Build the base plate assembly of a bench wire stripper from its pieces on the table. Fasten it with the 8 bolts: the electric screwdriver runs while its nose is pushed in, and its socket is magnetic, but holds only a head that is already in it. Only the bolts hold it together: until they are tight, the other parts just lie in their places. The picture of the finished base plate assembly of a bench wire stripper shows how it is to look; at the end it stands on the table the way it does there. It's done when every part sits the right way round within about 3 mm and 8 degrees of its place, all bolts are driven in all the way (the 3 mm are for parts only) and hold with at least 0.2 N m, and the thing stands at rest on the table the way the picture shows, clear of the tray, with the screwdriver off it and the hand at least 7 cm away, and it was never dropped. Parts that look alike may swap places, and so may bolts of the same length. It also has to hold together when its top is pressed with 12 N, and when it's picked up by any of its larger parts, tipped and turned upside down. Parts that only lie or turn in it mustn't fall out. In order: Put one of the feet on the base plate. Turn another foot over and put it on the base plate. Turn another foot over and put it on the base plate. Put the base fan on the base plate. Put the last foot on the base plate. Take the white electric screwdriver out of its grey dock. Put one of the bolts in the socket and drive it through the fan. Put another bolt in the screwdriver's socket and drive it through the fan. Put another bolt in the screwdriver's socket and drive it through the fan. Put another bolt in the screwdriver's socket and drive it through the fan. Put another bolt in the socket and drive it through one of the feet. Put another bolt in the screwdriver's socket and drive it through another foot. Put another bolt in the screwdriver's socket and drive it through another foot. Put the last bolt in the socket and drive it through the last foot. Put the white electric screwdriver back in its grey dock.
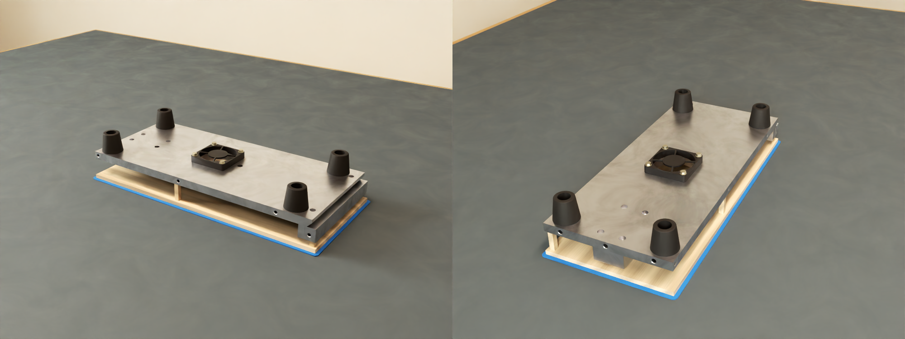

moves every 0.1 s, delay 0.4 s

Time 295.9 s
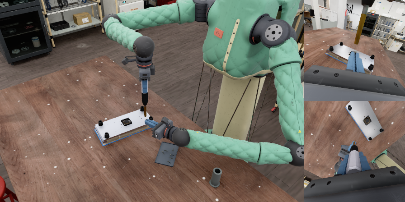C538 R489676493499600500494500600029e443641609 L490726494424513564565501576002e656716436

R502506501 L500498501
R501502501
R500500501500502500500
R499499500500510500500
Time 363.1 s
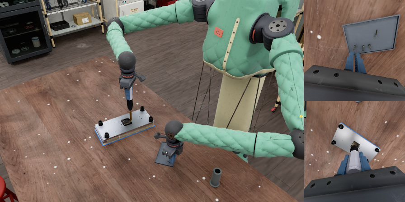C538 R468708521501600500472500404029e443660644 L523759457501600501564499577007e639677415

R501498501
hold
hold
hold
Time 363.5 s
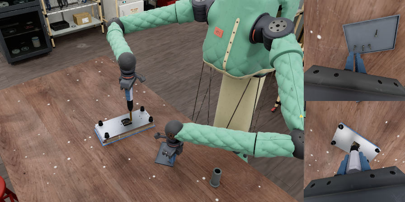C538 R468709521501600500472500404029e444660644 L523759457501600501564499577007e639677415

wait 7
R501499501
R501501501
R501502501
R501503501
R501503501
R500503501
R500504501
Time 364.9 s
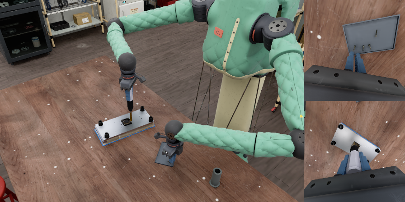C538 R468709521501600500472500404029e444661645 L523759457501600501564499577007e639678415

hold
hold
hold
R501502501
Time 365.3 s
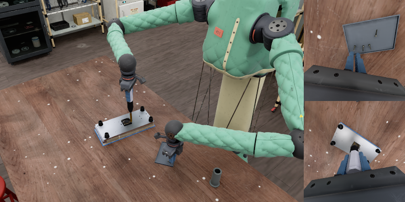C538 R468711521501600500472500404029e444661645 L523759457500600501564499577007e639677415

hold
R501502501
R501503501
hold
